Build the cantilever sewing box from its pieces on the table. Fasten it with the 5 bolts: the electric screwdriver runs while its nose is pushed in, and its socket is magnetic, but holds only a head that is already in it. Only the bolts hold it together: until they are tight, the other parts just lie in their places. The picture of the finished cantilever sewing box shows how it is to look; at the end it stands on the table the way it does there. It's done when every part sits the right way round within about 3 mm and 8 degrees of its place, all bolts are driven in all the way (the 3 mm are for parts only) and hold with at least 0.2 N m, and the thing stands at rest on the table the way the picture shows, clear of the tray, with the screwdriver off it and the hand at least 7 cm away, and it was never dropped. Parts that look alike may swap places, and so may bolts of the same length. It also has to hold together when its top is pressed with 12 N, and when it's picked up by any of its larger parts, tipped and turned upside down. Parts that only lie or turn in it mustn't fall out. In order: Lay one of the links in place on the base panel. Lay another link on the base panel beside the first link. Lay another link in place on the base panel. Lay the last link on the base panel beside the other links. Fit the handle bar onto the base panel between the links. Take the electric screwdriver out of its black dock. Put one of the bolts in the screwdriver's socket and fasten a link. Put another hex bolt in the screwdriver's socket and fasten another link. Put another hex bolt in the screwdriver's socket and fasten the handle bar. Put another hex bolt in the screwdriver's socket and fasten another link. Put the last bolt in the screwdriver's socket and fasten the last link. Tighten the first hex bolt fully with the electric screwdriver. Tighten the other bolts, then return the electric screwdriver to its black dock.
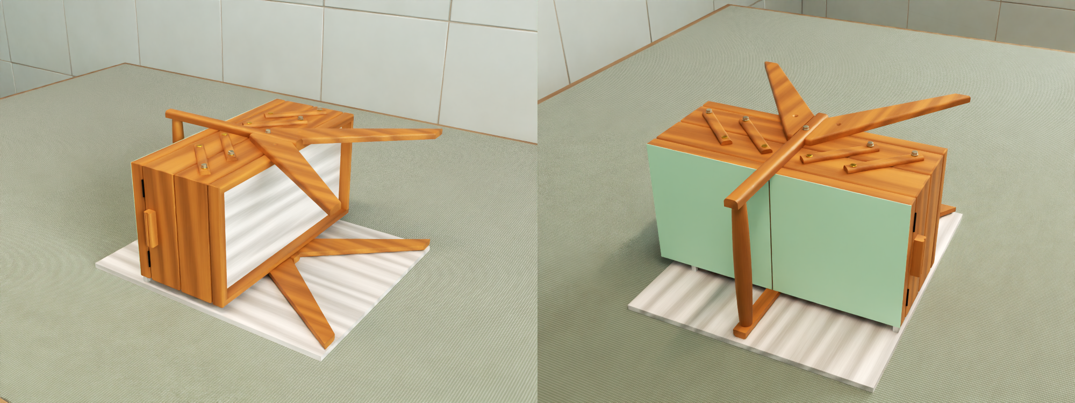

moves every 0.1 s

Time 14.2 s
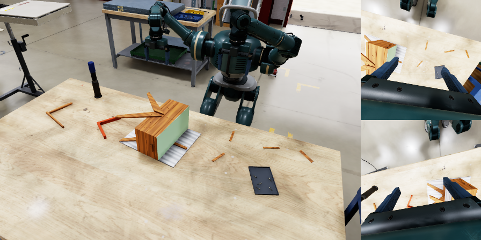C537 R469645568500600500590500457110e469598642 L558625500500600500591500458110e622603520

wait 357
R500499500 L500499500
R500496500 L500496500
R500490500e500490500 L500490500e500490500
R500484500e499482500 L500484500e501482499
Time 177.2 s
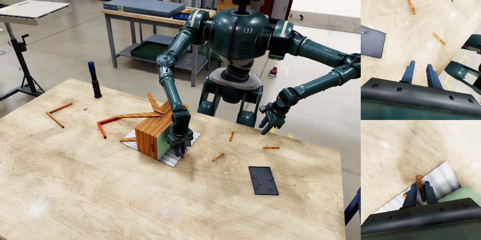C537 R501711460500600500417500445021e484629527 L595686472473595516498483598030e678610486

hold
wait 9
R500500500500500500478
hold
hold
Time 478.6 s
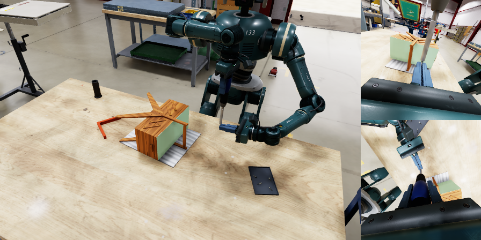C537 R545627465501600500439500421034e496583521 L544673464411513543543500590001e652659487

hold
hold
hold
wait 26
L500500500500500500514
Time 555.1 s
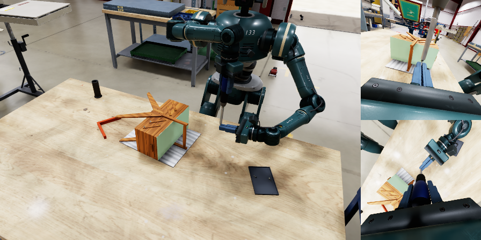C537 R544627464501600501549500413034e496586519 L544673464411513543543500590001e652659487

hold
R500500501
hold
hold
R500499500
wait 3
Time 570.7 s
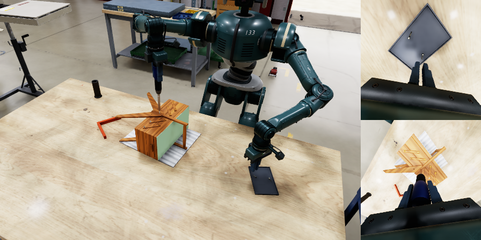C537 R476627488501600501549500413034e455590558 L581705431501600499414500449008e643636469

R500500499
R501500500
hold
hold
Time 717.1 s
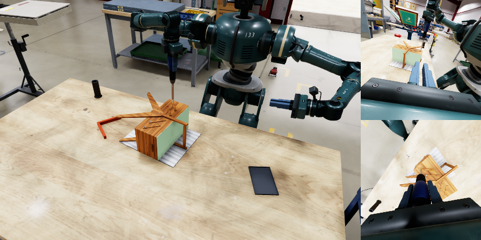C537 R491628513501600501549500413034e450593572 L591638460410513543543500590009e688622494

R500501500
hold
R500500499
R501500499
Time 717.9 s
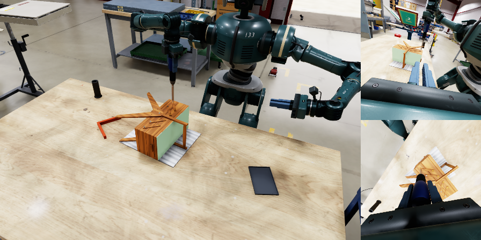C537 R491629513501600501549500413034e450594572 L591638460410513543543500590009e688622494

R499500501
R499500500
R499500499
R500500499
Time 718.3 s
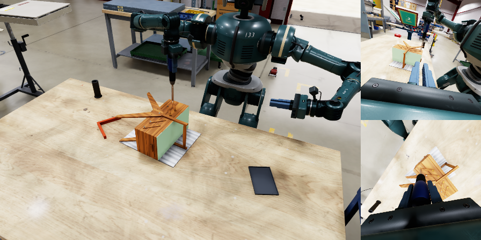C537 R491630513501600501549500413034e450594572 L591638460410513543543500590009e688622494

R501500499
R501500500
R501500501
hold
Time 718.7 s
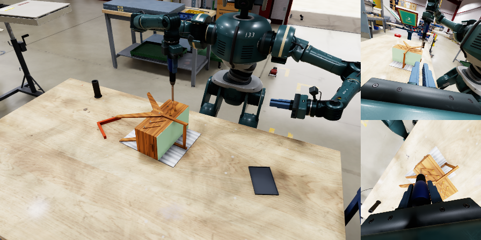C537 R491630513501600501549500413034e450594572 L591638460410513543543500590009e688622494

hold
R500499500
hold
Re499540483
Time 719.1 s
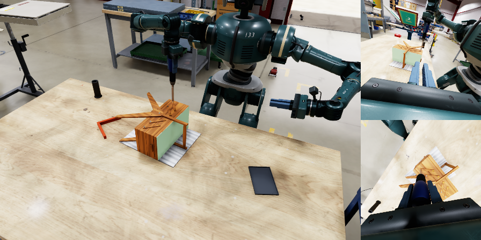C537 R491630513501600501549500413034e450594572 L591638460410513543543500590009e688622494

hold
R499501500
R500502500499500500500
R500505500
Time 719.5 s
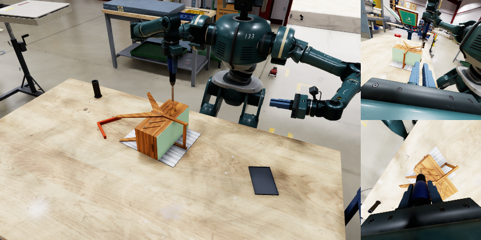C537 R491631513501600500549500413034e449604568 L591638460410513543543500590009e689623494

R500506500
R500506500500500500500
hold
R500504499
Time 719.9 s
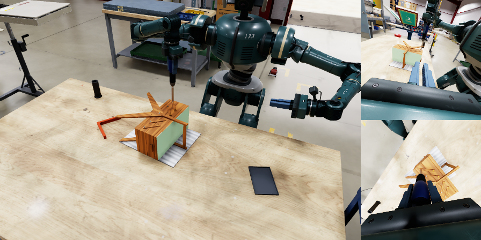C537 R491631513501600500549500413034e449605568 L591638461410513543543500590009e689623494

hold
R500505499
R500505500
hold
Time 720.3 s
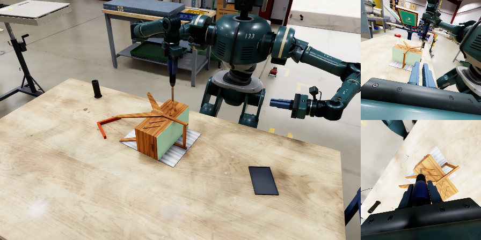C537 R491632513501600501549500413034e449605568 L591638461410513543543500590009e689623494

R500504499
hold
R500505500
hold
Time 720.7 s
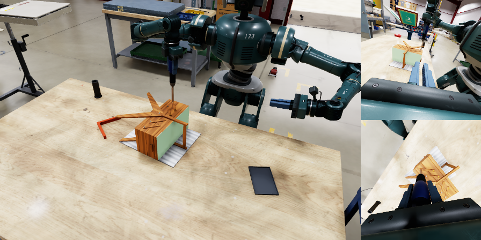C537 R491632513501600501549500413034e449605568 L591638461410513543543500590009e689623494

hold
hold
R500504499
R500505499
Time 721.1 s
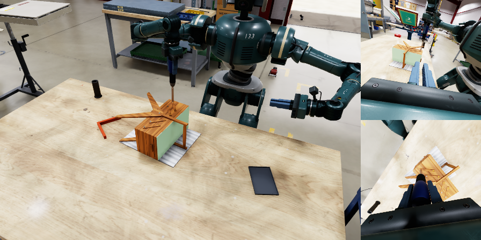C537 R491632513501600500549500413034e449605568 L591638461410513543543500590009e689623494

R500505500
hold
R500505499
hold
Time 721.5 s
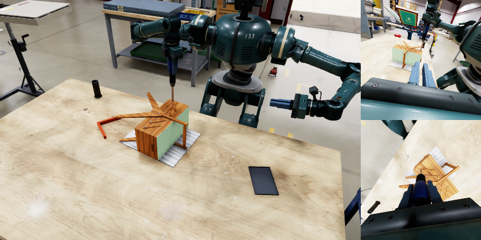C537 R491632513501600500549500413034e449605568 L591638461410513543543500590009e689623494

hold
hold
hold
hold
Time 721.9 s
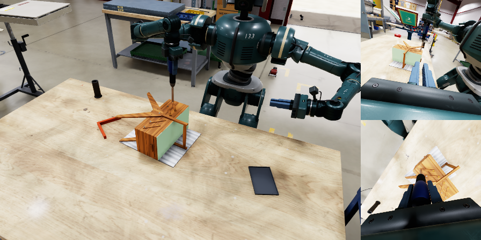C537 R491632513501600501549500413034e449605568 L591638461410513543543500590009e689623494

R500505499
hold
hold
R500505500
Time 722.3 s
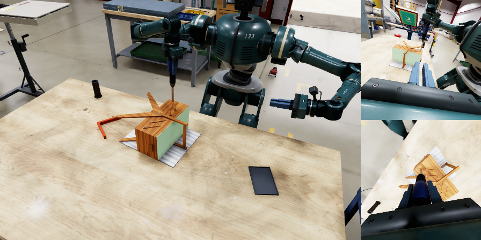C537 R491632513501600501549500413034e449605568 L591638461410513543543500590009e689623494

hold
hold
hold
hold
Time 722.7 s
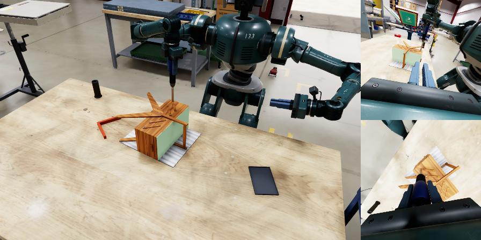C537 R491632513501600500549500413034e449605568 L591638461410513543543500590009e689623494

hold
R500505499
hold
hold
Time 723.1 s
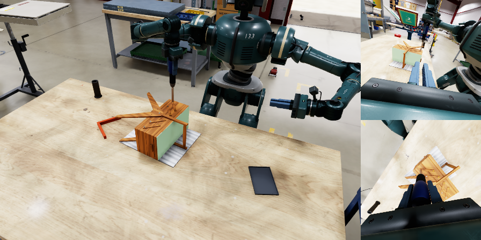C537 R491633513501600501549500413034e449605568 L591638461410513543543500590009e689623494

R500505500
hold
hold
R500505499
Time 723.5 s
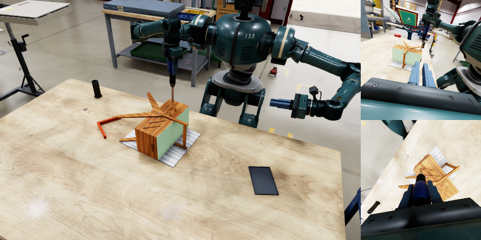C537 R491633513501600500549500413034e449606569 L591638461410513543543500590009e689623494

hold
hold
hold
R500505500
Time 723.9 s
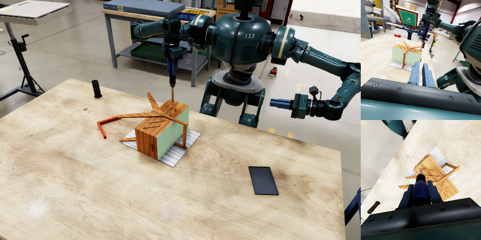C537 R491633513501600501549500413034e449606568 L591638461410513543543500590009e689623494

hold
R500505499
hold
R500505499
